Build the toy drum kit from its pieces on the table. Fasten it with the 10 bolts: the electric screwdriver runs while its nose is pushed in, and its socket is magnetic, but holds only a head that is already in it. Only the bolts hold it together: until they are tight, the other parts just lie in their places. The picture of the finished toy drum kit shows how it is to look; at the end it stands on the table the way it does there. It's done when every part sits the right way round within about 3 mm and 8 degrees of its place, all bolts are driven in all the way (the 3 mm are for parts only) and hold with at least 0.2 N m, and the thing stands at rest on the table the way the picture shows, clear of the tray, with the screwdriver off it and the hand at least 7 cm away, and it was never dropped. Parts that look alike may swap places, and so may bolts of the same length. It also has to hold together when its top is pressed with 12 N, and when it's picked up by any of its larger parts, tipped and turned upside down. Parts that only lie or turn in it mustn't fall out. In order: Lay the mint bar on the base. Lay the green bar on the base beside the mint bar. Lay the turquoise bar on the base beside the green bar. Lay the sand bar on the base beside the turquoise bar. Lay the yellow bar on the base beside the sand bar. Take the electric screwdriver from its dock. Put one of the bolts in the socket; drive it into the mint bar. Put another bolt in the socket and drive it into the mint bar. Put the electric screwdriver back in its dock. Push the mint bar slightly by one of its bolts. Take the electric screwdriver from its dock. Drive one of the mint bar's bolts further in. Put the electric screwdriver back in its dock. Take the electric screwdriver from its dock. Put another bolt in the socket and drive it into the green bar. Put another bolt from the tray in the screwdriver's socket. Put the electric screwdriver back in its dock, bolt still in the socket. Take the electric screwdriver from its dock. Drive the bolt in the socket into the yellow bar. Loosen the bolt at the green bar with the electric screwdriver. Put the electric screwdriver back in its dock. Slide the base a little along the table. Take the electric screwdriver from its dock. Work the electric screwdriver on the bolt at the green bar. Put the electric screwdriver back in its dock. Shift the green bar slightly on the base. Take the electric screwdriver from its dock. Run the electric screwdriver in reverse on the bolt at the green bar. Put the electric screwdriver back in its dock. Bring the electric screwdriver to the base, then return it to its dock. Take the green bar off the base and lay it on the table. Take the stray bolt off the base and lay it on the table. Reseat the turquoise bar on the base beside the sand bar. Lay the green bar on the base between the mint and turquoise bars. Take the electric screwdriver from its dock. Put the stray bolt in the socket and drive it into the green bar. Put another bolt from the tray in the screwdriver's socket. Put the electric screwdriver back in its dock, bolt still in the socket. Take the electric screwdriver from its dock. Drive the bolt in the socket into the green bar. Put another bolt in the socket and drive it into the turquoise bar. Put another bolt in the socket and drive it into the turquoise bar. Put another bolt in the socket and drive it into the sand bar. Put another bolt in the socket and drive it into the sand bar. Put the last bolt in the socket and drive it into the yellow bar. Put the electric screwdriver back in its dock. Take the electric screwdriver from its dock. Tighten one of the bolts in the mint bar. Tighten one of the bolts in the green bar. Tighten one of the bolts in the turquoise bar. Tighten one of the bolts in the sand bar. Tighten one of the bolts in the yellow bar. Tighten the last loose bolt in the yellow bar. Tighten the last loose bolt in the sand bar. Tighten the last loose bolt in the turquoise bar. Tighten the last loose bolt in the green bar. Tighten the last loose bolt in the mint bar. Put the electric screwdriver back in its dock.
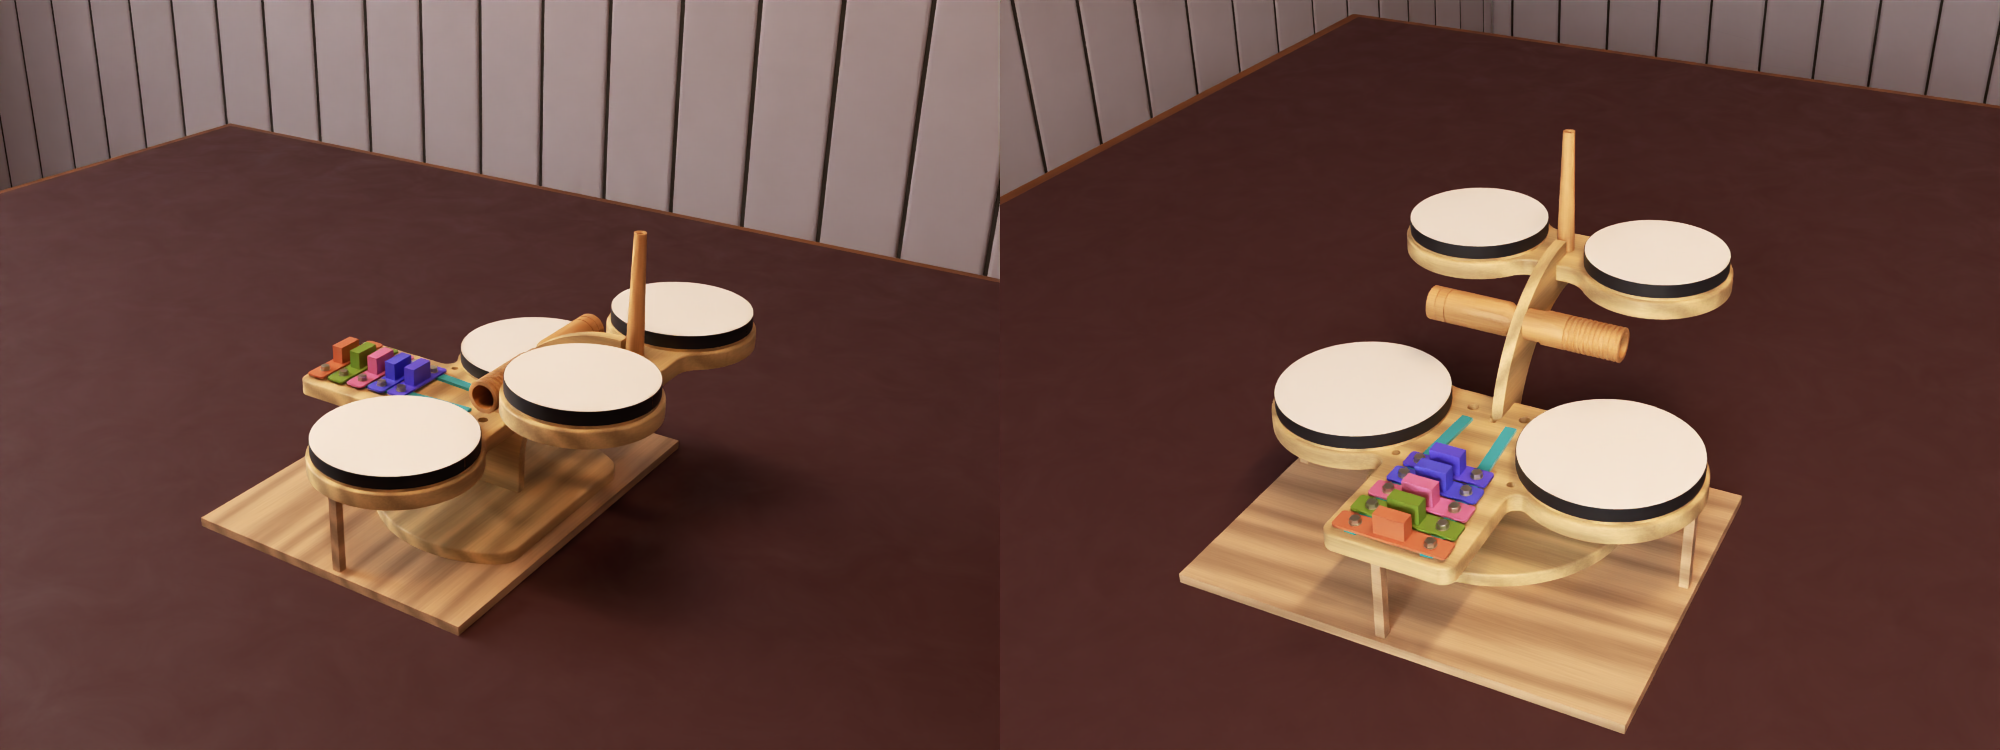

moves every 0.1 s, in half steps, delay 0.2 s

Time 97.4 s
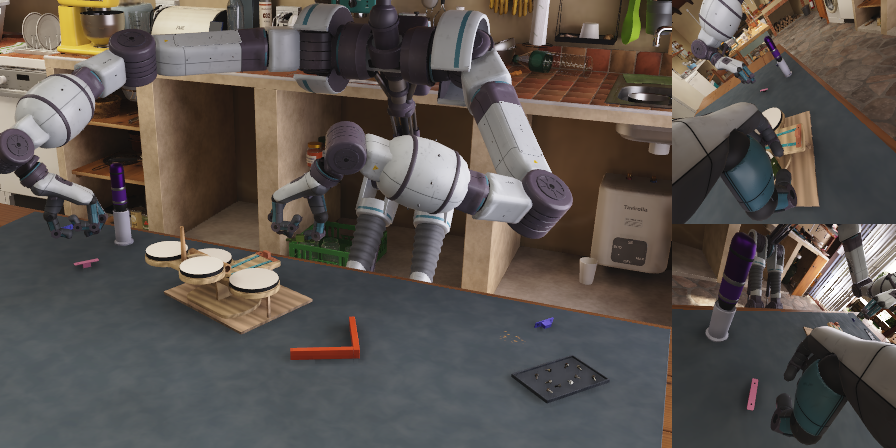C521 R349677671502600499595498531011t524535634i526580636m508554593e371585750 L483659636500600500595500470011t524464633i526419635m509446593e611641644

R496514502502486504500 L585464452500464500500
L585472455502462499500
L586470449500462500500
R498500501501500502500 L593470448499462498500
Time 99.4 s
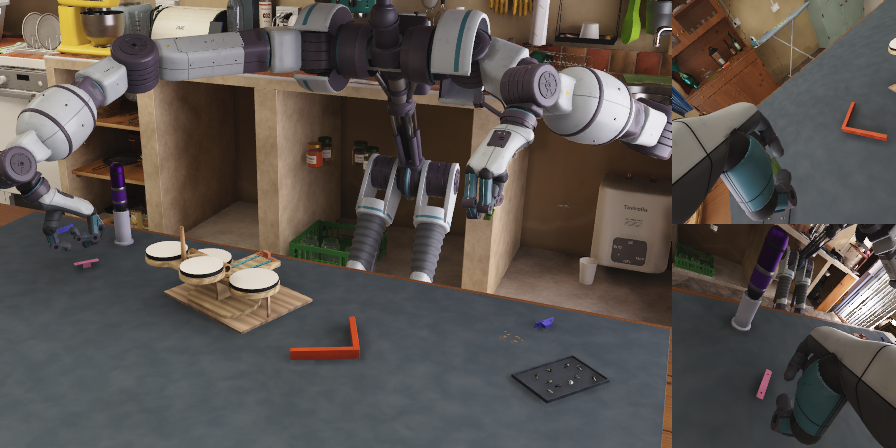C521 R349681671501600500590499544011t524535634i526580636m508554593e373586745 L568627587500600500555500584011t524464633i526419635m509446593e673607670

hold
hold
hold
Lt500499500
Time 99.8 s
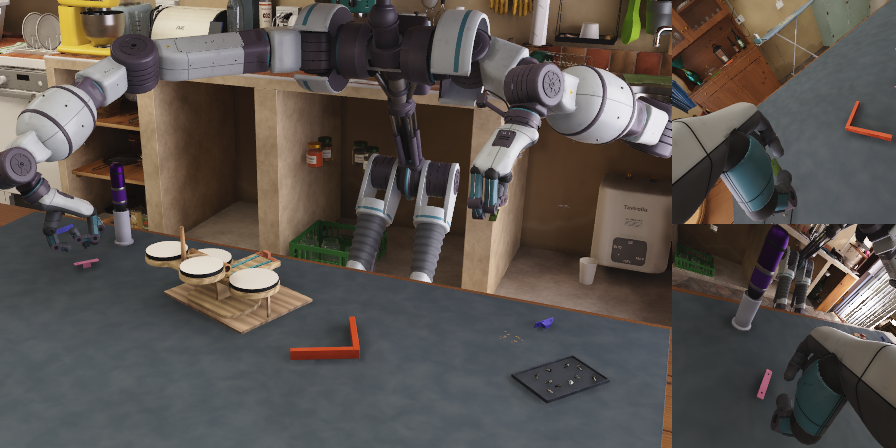C521 R348682671501600500590499544011t524535634i526580636m508554593e373586745 L568627586500600500554500584012t524465634i526419635m509446593e673606670

hold
hold
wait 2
Lt500499499
hold
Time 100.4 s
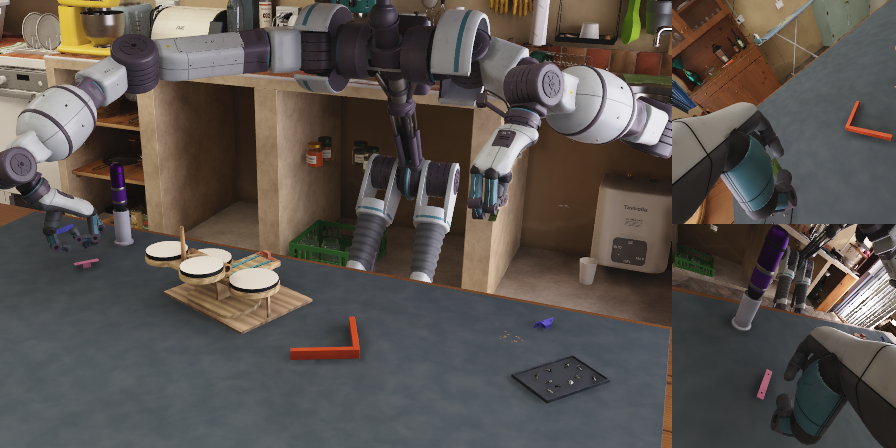C521 R348681671501600500590499544011t524535634i526580636m508554593e373586745 L568627586500600500554500584011t524464634i526419635m509446593e673607670

hold
hold
Lt500501500
hold
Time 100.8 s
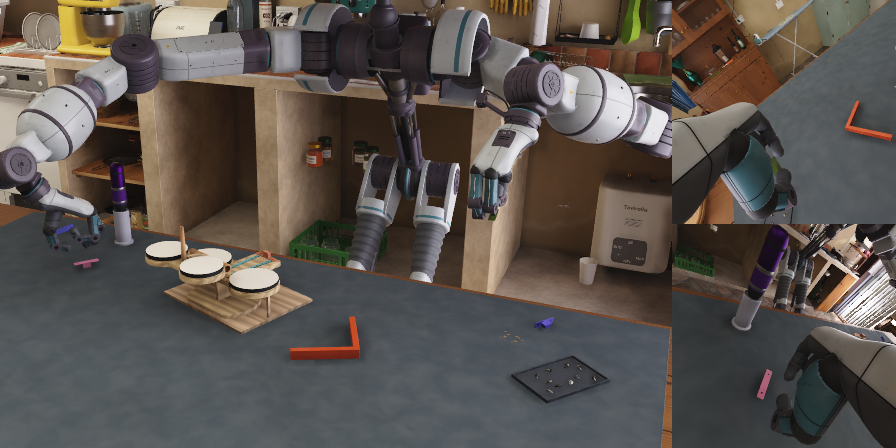C521 R348681671501600500590499544011t524535634i526580636m508554593e373586745 L568627586500600500554500584010t524463633i526419635m509446593e673607670

hold
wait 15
Lt501499500
hold
hold
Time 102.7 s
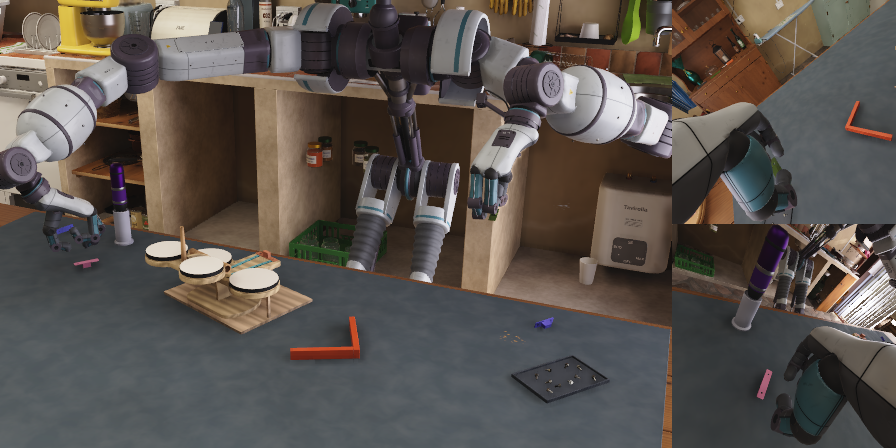C521 R348681671501600500590499544011t524535634i526580636m508554593e373586745 L568627586500600500554500584011t524464633i526419635m509446593e673607670

hold
hold
Lt499500500
hold
hold
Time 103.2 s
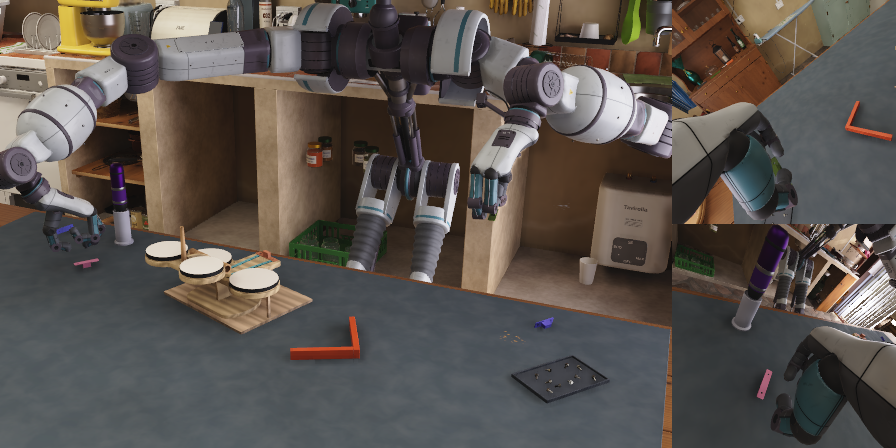C521 R348681671501600500590499544011t524535634i526580636m508554593e373586745 L568627586500600500554500584011t525464633i526419635m509446593e673607670

Lt500501500
hold
hold
hold
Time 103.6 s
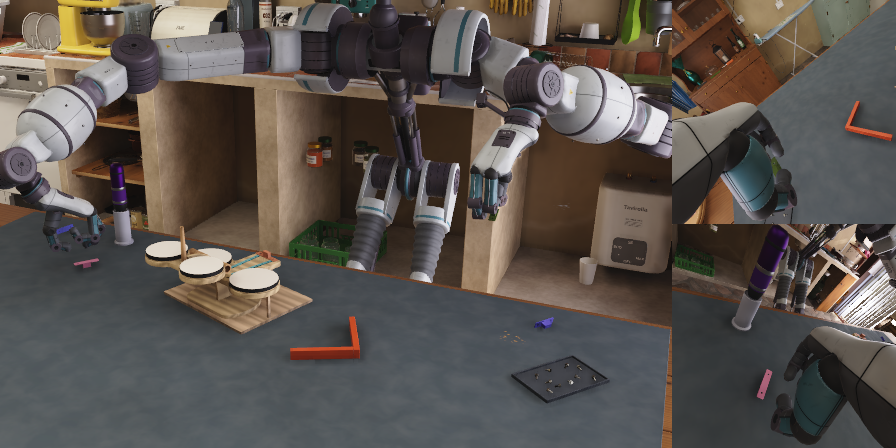C521 R348681671501600500590499544011t524535634i526580636m508554593e373586745 L568627586500600500554500584011t524464633i526419635m509446593e673607670

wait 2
Lt500500499
hold
R503506501
R505516502
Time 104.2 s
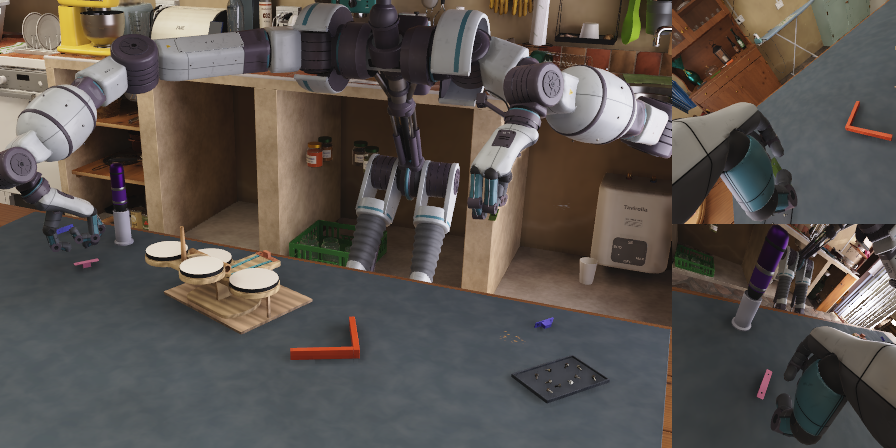C521 R348681671501600500590499544011t524535634i526580636m508554593e373586745 L568627586500600500554500584011t524465633i526419635m509446593e673607670

R512530505500498500500
R518542508 Lt500499500
R518546508
R514540506499498503500
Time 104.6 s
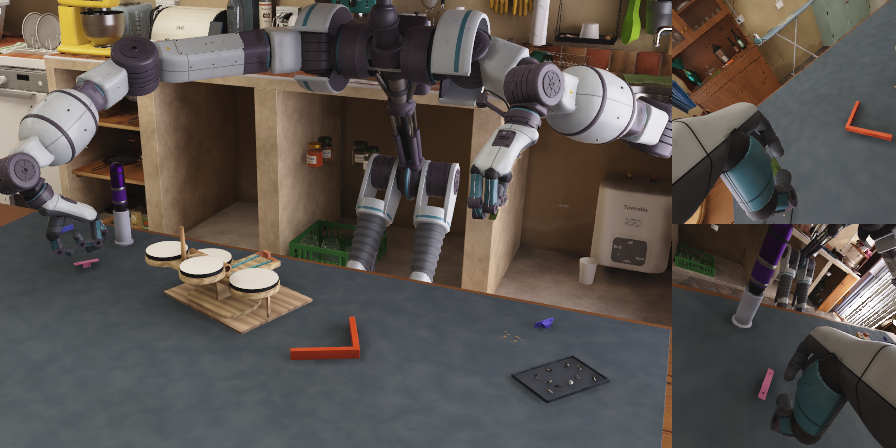C521 R351687672501600500590499544011t524535634i526580636m508554593e373589746 L568627586500600500554500584011t524464632i526419635m509446593e673607670

R509532504
R505524502
R503518501
R500512500 Lt499500500
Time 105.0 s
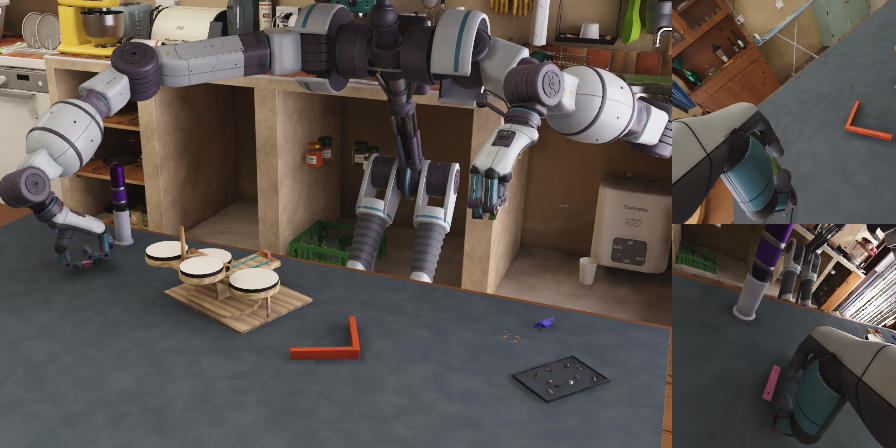C521 R353694673500600500589500545011t524535634i526580636m508554593e373592746 L568627586500600500554500584011t524464632i526419635m509446593e673607670

hold
hold
Ri500501500
hold
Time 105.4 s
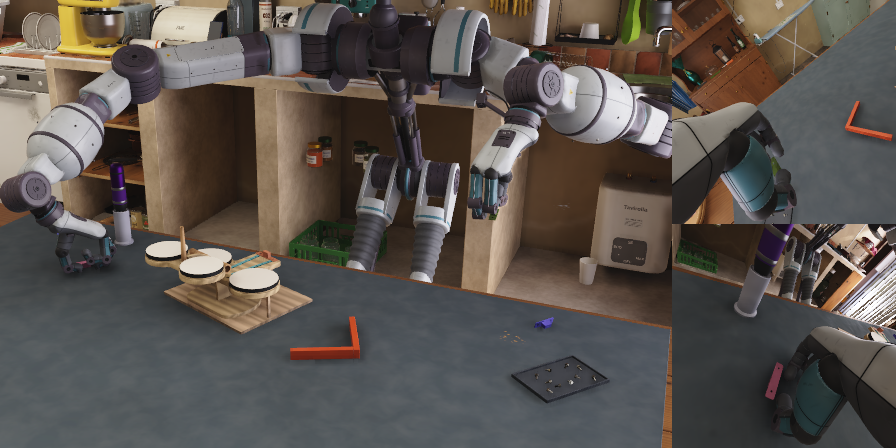C521 R353696673500600500589500545012t524535634i526581635m508554593e373593746 L568627586500600500554500584011t524464633i526419635m509446593e673606670

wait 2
Ri499500500 Lt501500500
hold
R500502500
R500504500
hold
R500504500
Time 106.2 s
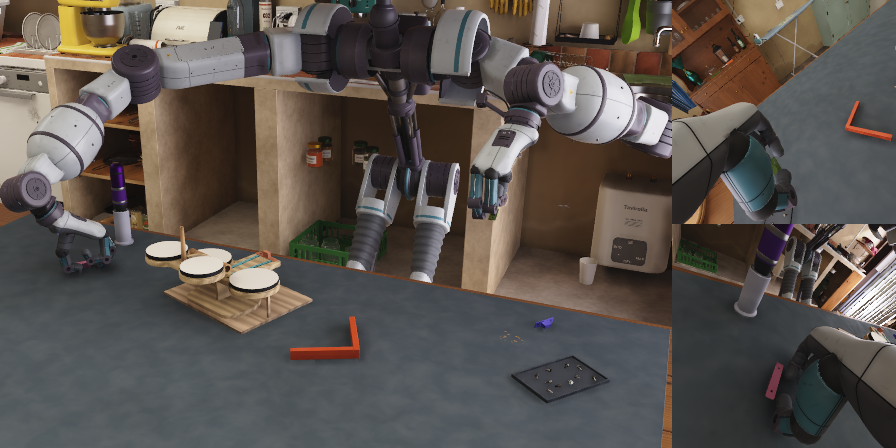C521 R353696673500600500589500545012t524535634i526581635m508554593e373593746 L568627586500600500554500584011t524464633i526419635m509446593e673606670

Ri500500501
hold
hold
Ri500501501
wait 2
R498502501
R499500503
R498498505i499501501 Lt499500500
R496496509
R494496510
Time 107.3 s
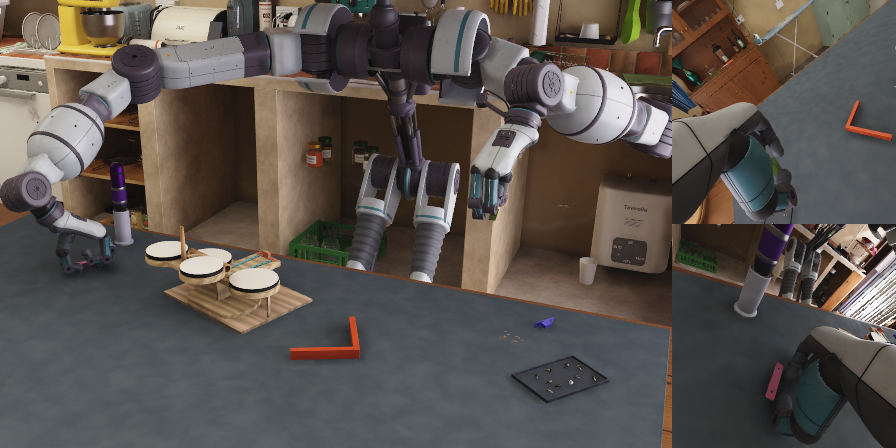C521 R353696674500600500589500545012t524535634i526581635m508554593e373593746 L568627586500600500554500584011t524464633i526419635m509446593e673607670

R494496510
R494496510i500500499
R492496511 Lt500501500
R493498513e497492506
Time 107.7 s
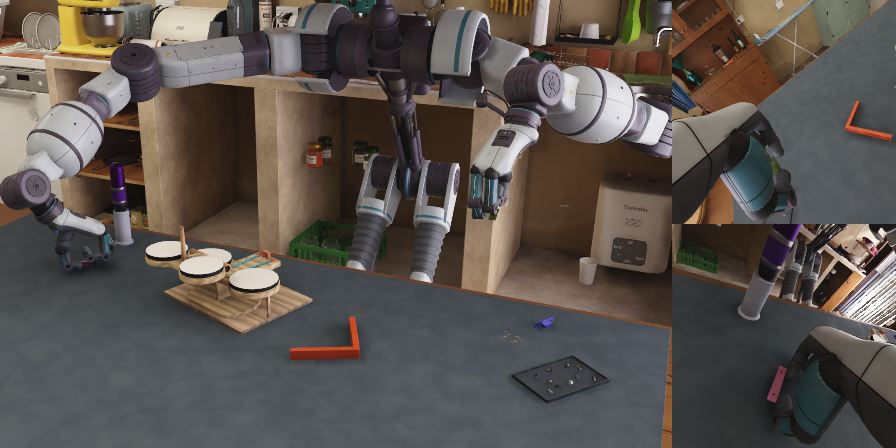C521 R352695676500600500589500545012t524535634i526581636m508554593e372592748 L568627586500600500554500584011t524464633i526419635m509446593e673606670

R493502513 Lt501500500
R493502513 Lt501500500
R493500513
R493500513
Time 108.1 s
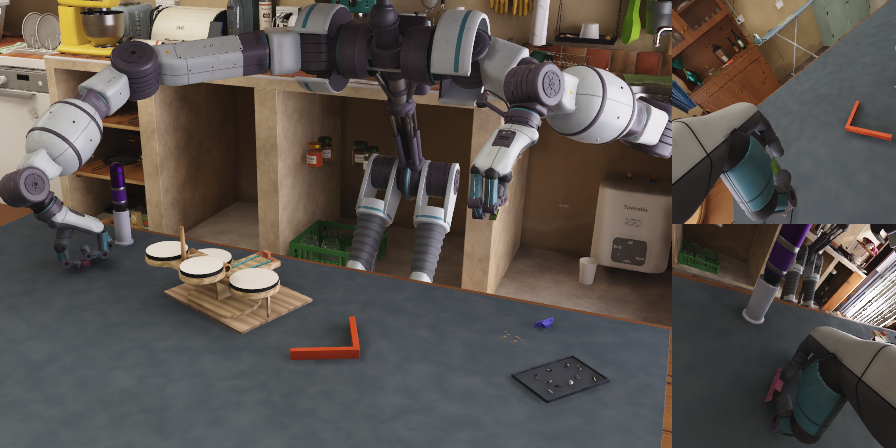C521 R350695679500600500589500545012t524535634i526581635m508554593e371591750 L568627586500600500554500584011t524465633i526419635m509446593e673607670

R495500512
R495500512
R493500513
R493500513
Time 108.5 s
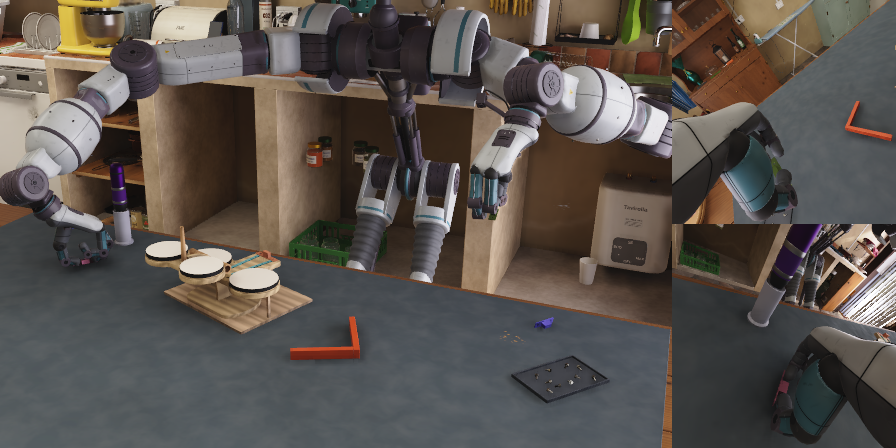C521 R349695681500600500589500545012t524535634i526581635m508554593e371591752 L568627586500600500554500584011t524465633i526419635m509446593e673607670

R493500513 Lt500499499
hold
R499502503
R501502497
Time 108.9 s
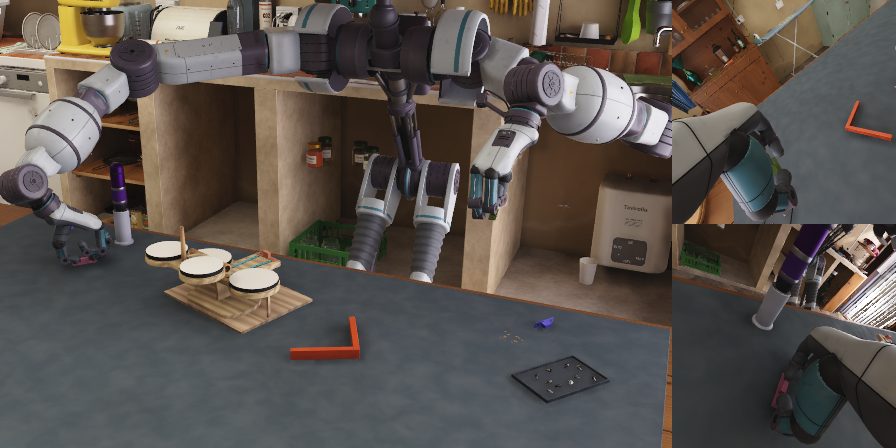C521 R348695684500600500589500545012t524535634i526581635m508554593e370591754 L568627586500600500554500584011t525464632i526419635m509446593e673607670

R501502497
Lt499500500
hold
hold
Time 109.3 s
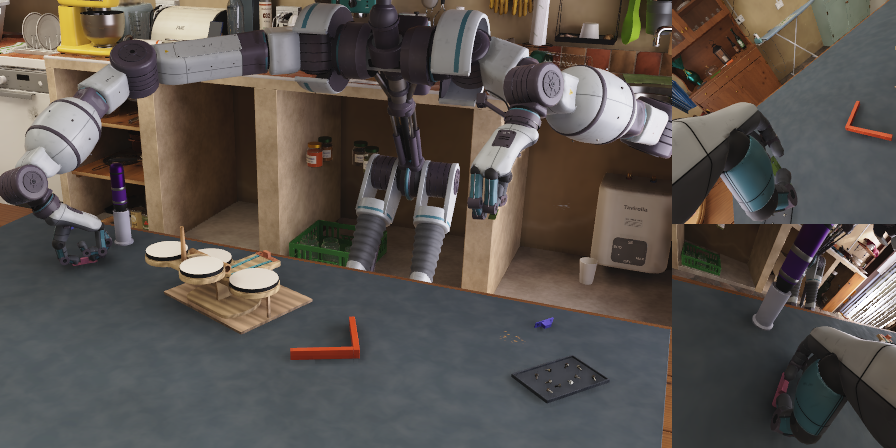C521 R348695683500600500589500545012t524535634i526581635m508554593e370591754 L568627586500600500554500584011t524464632i526419635m509446593e673607670

hold
Lt500501501
Rt500502499i500498500m500500499
Ri500497499m500500496
Rt500502499
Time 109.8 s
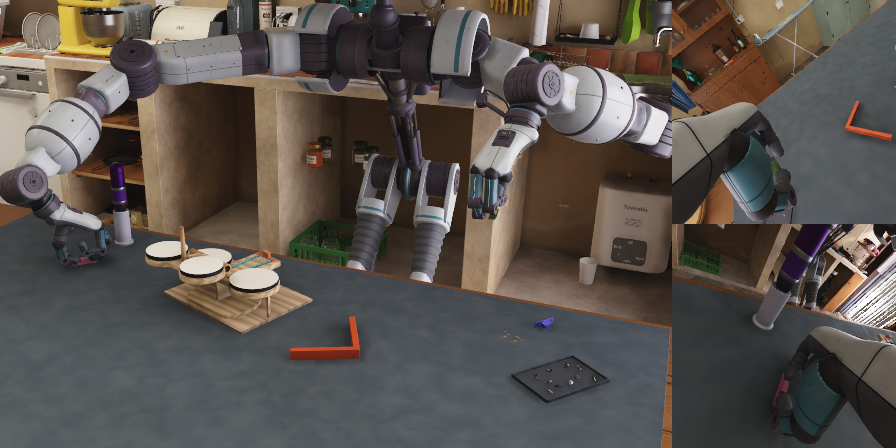C521 R348695683500600500589500545012t524535634i526581635m508554593e370591754 L568627586500600500554500584011t524464632i526419635m509446593e673607670

Rt500502499m500500496
Ri500499500m500500496
Rm500500496
Rt500501500i500499500m500500497 Lt501500500
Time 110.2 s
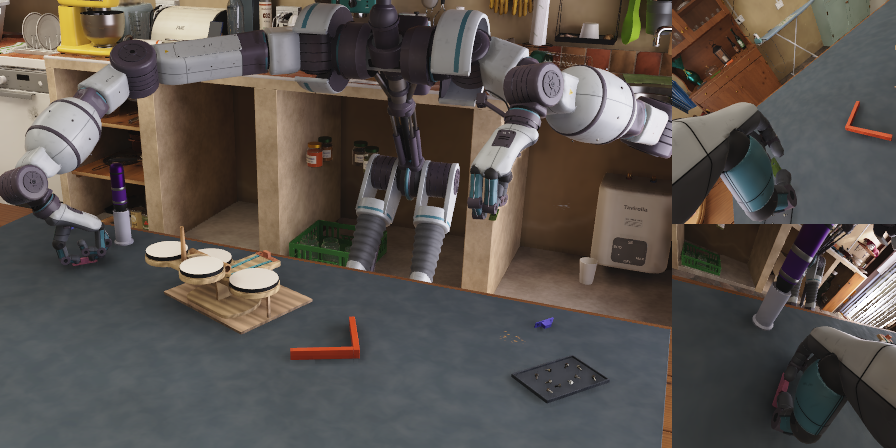C521 R348695683500600500589500545008t524538632i526578634m509554588e370591754 L568627586500600500554500584011t524464633i526419635m509446593e673607670

Rt500501500i500499500m500500498
Rt500501500i500499500
Rt500502500i500499500
Ri500499500 Lt500499500
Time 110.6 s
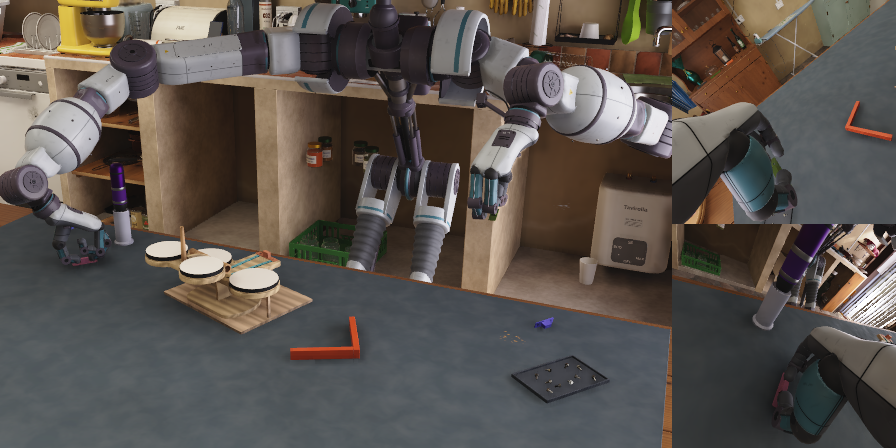C521 R348695683500600500589500545006t524539632i526577634m509554584e370591754 L568627586500600500554500584012t525465633i526419635m509446593e673607670

Ri500499500
Ri500498500
Rt500502500
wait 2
Ri500498500 Lt499500499
hold
Rt500502499
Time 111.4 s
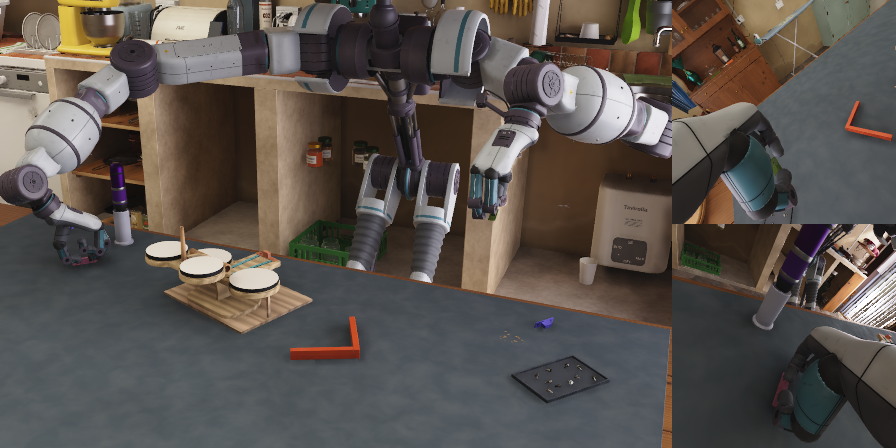C521 R348695683500600500589500545004t524541633i527576635m509554584e370591754 L568627586500600500554500584011t524464633i526419635m509446593e673607670

Rt500503499
hold
Ri500498499
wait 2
Lt500501500
hold
R500500500
R500496500
R503488501
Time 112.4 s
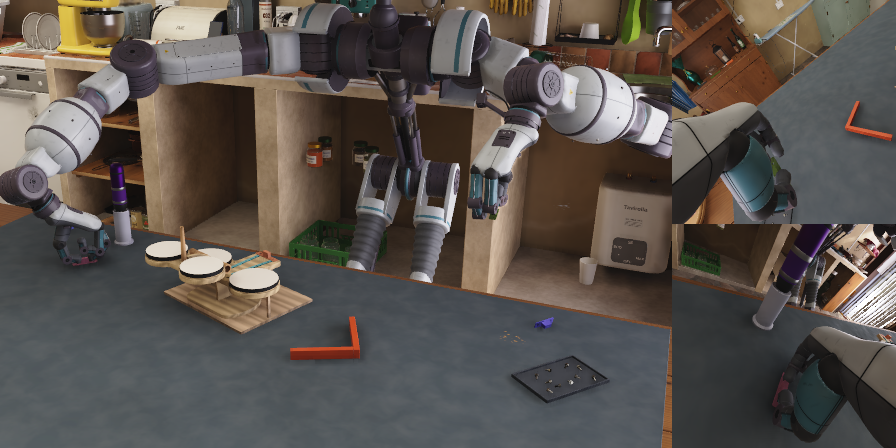C521 R348695683500600500589500545003t524541633i527575635m509554584e370591754 L568627586500600500554500584012t524465632i526419635m509446593e673607670

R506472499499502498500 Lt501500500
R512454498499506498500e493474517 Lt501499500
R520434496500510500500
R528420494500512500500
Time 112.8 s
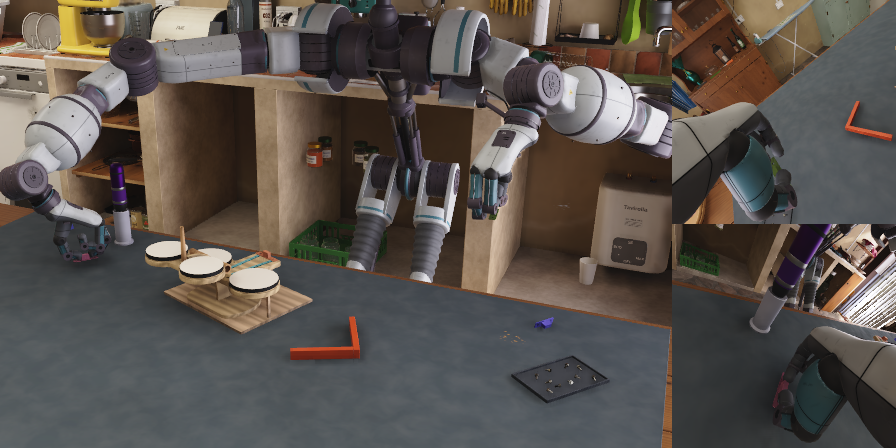C521 R349690683500600499590500543003t524541633i527575635m509554584e369588756 L568627586500600500554500584011t524465632i526419635m509446593e673607670

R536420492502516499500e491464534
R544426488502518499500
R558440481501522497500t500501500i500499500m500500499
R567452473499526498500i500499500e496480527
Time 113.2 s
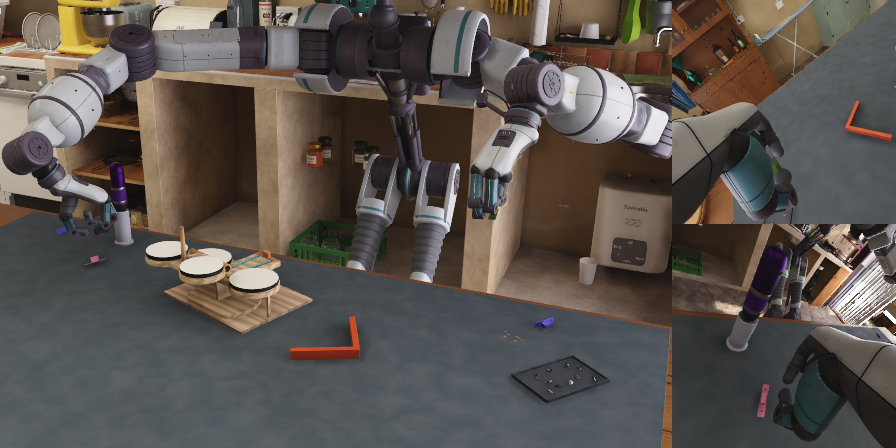C521 R357674681499600500594501534000t524543632i527574634m509554584e368581764 L568627586500600500554500584011t525464632i526419635m509446593e673607670

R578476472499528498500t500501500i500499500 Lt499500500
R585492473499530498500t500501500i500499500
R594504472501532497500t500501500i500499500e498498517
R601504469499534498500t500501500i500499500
